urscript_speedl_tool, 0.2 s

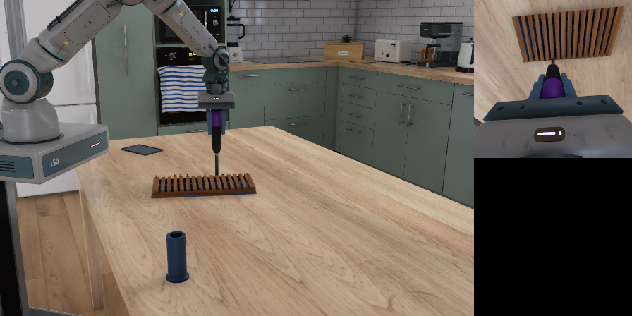R -66 341 1561, 0 100 1, -99 0 -13, 31. Base. Camera 513, 0 27 96, 100 0 0

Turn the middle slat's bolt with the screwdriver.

speedl(in_tool([0.000, 0.000, 0.000, 0.00, 0.00, 0.00]), a=5)
rq_move(205)
set_base([0.000, 0.000, 0.00])
